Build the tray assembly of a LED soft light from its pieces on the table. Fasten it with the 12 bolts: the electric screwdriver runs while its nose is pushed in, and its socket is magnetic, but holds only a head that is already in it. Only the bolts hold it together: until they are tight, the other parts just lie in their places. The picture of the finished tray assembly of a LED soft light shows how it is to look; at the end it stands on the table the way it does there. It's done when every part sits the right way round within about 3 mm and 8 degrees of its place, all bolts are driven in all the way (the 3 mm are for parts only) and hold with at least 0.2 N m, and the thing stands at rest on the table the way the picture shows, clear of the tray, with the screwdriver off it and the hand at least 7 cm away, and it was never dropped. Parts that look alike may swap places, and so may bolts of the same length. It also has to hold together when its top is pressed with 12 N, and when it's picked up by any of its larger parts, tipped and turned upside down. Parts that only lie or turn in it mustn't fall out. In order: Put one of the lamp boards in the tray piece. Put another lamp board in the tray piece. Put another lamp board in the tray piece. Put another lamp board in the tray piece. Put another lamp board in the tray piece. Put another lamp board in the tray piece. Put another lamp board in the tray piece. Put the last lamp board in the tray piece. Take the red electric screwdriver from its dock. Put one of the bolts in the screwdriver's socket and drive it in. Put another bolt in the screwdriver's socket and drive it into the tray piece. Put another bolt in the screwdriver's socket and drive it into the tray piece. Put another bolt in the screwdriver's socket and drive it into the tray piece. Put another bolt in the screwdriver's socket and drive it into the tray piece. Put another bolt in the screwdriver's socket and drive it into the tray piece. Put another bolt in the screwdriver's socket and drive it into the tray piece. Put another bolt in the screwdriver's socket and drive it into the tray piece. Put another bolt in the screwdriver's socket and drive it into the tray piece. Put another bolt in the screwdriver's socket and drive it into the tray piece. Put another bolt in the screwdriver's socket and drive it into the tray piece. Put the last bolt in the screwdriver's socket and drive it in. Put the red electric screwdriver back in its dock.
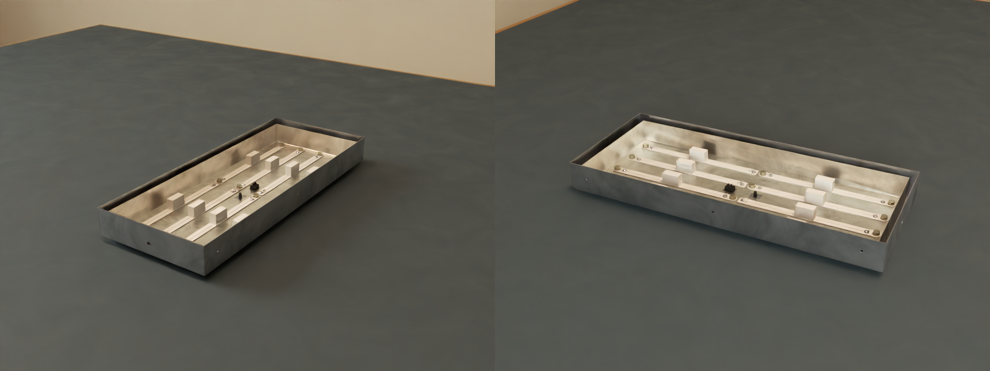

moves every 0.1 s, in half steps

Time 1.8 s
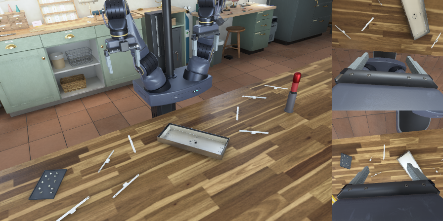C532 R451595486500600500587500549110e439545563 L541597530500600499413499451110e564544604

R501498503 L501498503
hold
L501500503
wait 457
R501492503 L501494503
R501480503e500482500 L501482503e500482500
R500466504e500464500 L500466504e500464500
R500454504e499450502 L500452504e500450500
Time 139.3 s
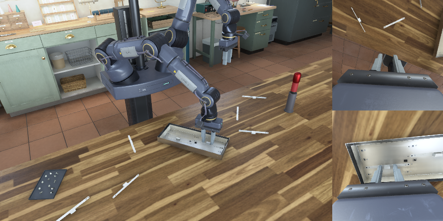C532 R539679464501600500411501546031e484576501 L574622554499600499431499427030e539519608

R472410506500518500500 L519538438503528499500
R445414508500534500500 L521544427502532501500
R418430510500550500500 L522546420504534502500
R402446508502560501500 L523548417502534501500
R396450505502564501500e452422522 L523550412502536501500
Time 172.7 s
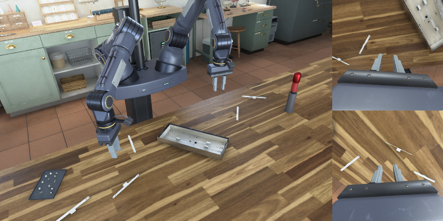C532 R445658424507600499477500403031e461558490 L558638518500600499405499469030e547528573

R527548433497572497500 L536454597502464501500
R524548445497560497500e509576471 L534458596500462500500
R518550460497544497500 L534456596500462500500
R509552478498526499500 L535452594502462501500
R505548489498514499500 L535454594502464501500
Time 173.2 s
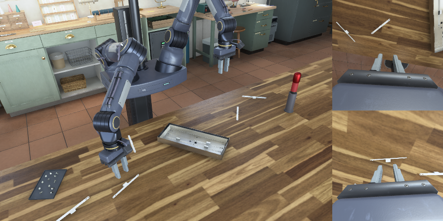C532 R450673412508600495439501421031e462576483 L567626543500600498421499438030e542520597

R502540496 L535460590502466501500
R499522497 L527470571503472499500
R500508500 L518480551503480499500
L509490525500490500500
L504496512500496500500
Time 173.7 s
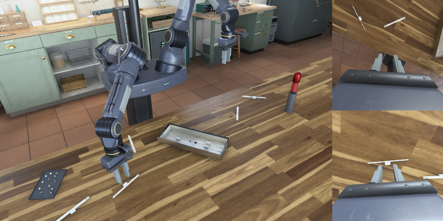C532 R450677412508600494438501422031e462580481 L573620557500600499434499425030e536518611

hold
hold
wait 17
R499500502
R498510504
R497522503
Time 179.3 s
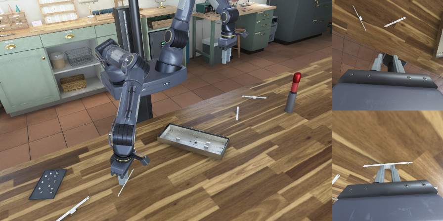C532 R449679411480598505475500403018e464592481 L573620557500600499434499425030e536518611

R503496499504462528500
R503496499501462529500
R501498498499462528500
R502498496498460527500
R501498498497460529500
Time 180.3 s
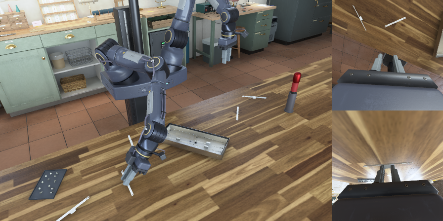C532 R450679410442575468547499412018e485602499 L573620557500600499434499425030e536518611

R501510498490472520500
R500512500491482516500
R498518504494490510500
R497514503498496506515
R497506501499500502513
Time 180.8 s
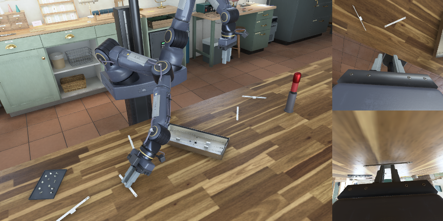C532 R450683410439565455560501420018e490610506 L573620557500600499434499425030e536518611

hold
hold
hold
hold
R497496501502500494500
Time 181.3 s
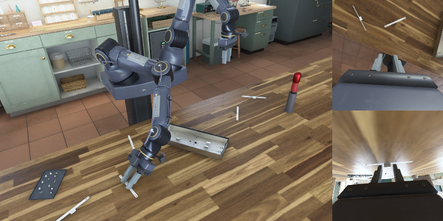C532 R450683410439565455560501420031e489610506 L573620557500600499434499425030e536518611

R497494501510500487500
R497492501518500477500
R497494501523500470500
R499498502525500465500
R500500504525500465500
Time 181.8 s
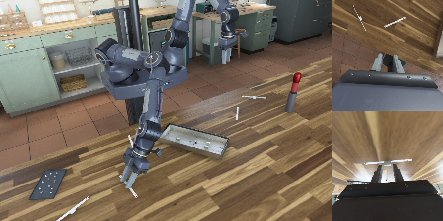C532 R450682410455583467560501420031e483594496 L573620557500600499434499425030e536518611

R502502505525500465500e441450448
R504502506528500464500
R504502506528500464500
R505502504526500463500
R504502506524500467500
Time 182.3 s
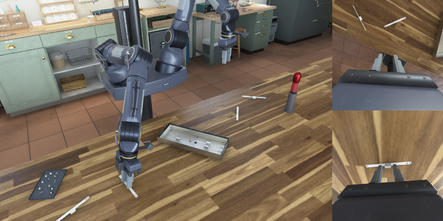C532 R452683411485598490560500420031e465584483 L573620557500600499434499425030e536519611

R503500503519500473500
R503498503514500482500
hold
hold
hold
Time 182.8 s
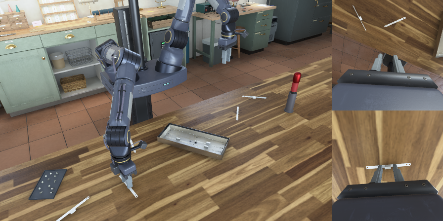C532 R452683411499600500560501420031e457584478 L573620557500600499434499425030e536519611

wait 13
R499500502
R499506502
R501512503500500500496
hold
hold
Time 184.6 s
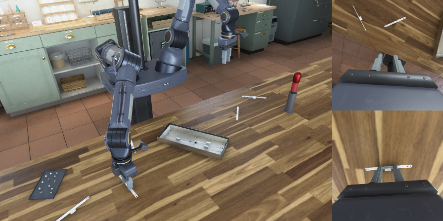C532 R453685412499600500560501420031e457586478 L573620557500600499434499425030e536519611

R499498502
R499498502501500498496
hold
R499498502500500500496
hold
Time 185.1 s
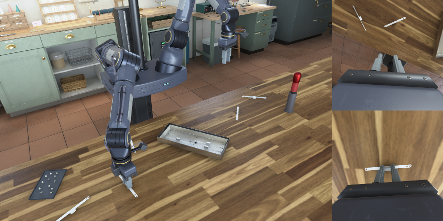C532 R453685412499600500560501420018e456585478 L573620557500600499434499425030e536519611

R499498502498500499496
hold
R499498502500500500496
hold
hold
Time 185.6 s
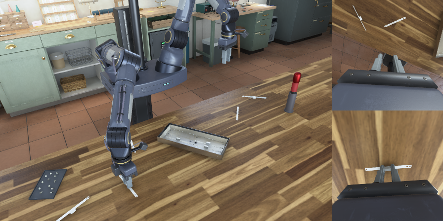C532 R453685412499600500560501420018e457585478 L573620557500600499434499425030e536519611

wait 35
R498490499
R498472499
R505446504
R514418512500498500500
R535416521500494500500e530442532
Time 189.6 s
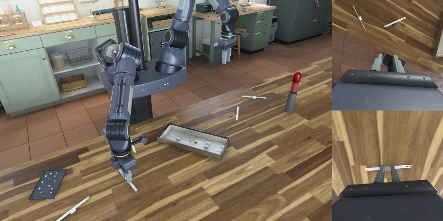C532 R454675412500600500561500421018e458577480 L573620557500600499434499425030e536519611

R566436533500490500500
R590466543502486501500
R595486547499484502500
R596496550500484500500
R596502552500484500500
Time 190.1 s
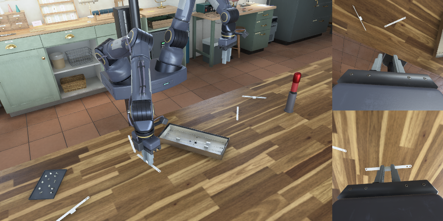C532 R476666423499600500570500429018e470569491 L573620557500600499434499425030e536518611

R596502550500484500500
R600500551500484500500e547508543
R597500553500484500500
R595500554500484500500
R589500551501486498500
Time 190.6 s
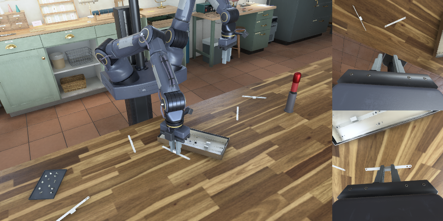C532 R500666436499600499579501439018e482570502 L573620557500600499434499425030e536518611

R588500553501486498500
R588500553498484499500
R589500551498484499500e533526535
R580508543500486500500
R560520529501490498500
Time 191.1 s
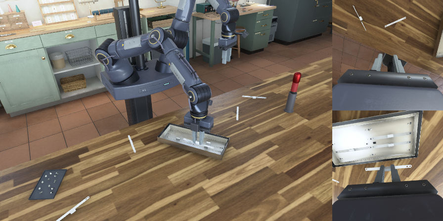C532 R526667450499600499588501452018e490575511 L573620557500600499434499425030e536519611

R538528518501494498500
R517532511
R504526506
R499512502
R497502501
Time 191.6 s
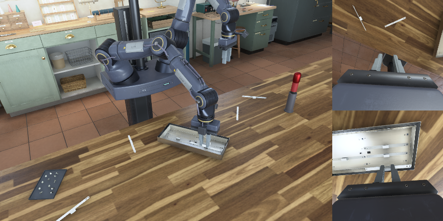C532 R532674453499600499589500454018e492582511 L573620557500600499434499425030e536519611

hold
hold
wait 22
R497504501
R497518503
R498530504
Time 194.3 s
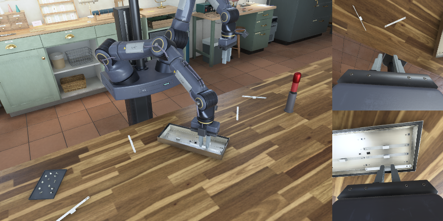C532 R532677453499600499589500454018e492583511 L573620557500600499434499425030e536519611

R500532504
R498528504
R499518502
R499510502
hold
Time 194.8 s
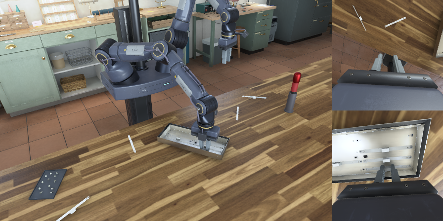C532 R532682454499600499589500454018e492587510 L573620557500600499434499425030e536519611

R497504501
hold
R497506503
hold
R499506502503498499500
R499504502
hold
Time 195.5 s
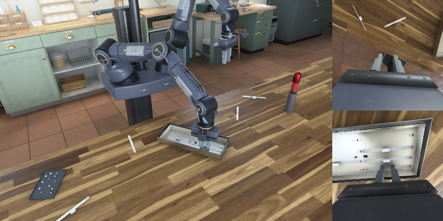C532 R532683454499600500589500455018e492588509 L573620557500600499434499425030e536519611

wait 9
R499498502
R498496504
R498494504
R500494504500502500500
R500498504
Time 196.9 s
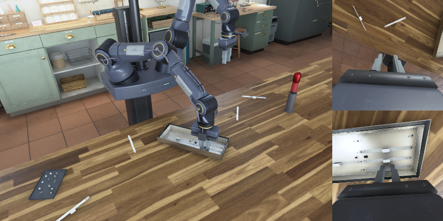C532 R533682454499600500589500454018e492587510 L573620557500600499434499425030e536519611

R498502504500500500500
R496502500
R496504500
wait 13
R496500498
R494496498
R493494495
R493494497
